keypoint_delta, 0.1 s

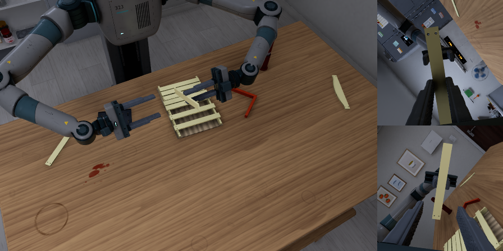R -108 891 697, 89 0 46, 23 87 -45, 64. L 15 873 728, -89 1 -46, 23 87 -44, 23. Base. Camera 1133, 2 82 57, 100 -2 0

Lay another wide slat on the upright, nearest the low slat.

R505502507505517492496483510 L500500500499496502501504498 B500500500
